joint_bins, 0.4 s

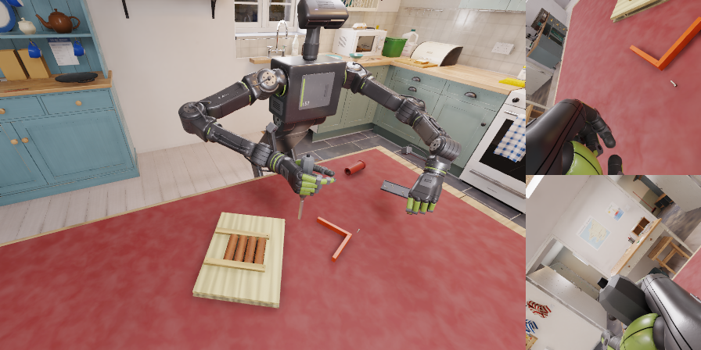R joints 40 75 -55 114 132 21 32, 556 -274 309, 58 82 3, 81 -58 3, 1, tips 15 39 122, 17 68 124, 6 43 77, -10 38 74, -22 36 71. L joints 74 18 -75 55 90 -57 -44, 634 56 116, 12 8 -99, -31 95 3, 2, tips 18 -35 106, 19 -59 108, 6 -43 75, -10 -40 66, -21 -39 59. Torso joints 405. Base. Camera 945 -668 681, -72 37 -58, 43 90 3

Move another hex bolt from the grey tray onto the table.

86 102 129 155 69 197 150 1 128 128 128 128 128 128 128 128 128 128 128 128 128 128 128 114 154 141 143 153 101 69 5 128 128 128 128 128 128 128 128 128 128 128 128 128 128 128 128 128 128 128
